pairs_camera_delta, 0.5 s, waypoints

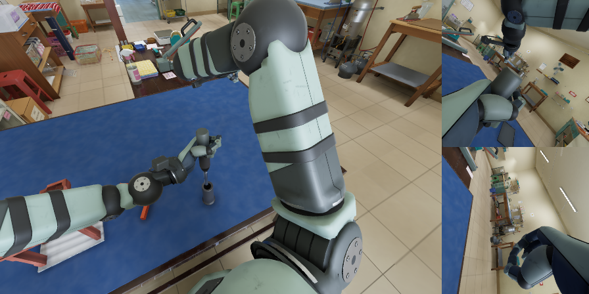R 62 -248 624, 55 31 78, 13 -95 29, 0, tips 15 33 90, 17 41 91, 5 37 57, -8 35 50. L 10 -2 431, 100 -6 2, 6 75 -66, 0, tips 29 -55 86, 17 -33 55, 4 -32 55, -8 -29 51. Base. Head -41 48. Camera 1380, 0 -67 -74

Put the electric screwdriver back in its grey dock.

R: position x=+0 y=+0 z=+0 grip=+1 thumb thumb_x=+1 thumb_y=+2 thumb_z=-1 index index_x=+0 index_y=-2 index_z=-1 middle middle_x=+0 middle_y=+0 middle_z=+0 ring ring_x=+0 ring_y=+0 ring_z=+0 | L: position x=+1 y=+9 z=+15 rotation rx=+0.4 ry=+0.0 rz=+0.0 thumb thumb_x=+0 thumb_y=-1 thumb_z=-1 index index_x=+1 index_y=-6 index_z=-7 middle middle_x=+1 middle_y=-7 middle_z=-6 ring ring_x=-2 ring_y=-8 ring_z=-8 | base forward=+0 left=+0 turn_left=+0.0 | head pan=+0.2 tilt=+0.0
